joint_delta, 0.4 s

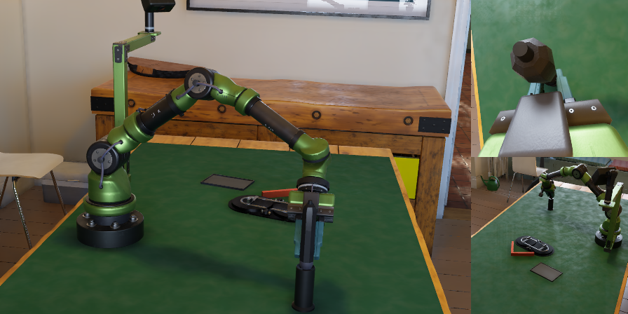R joints 5 47 -17 73 -49 65 75, 502 -278 881, -3 -63 -77, -100 4 0, 28. Camera 495 -1532 1449, -11 95 -29, 99 12 3

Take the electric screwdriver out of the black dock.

R506452509471475575433472
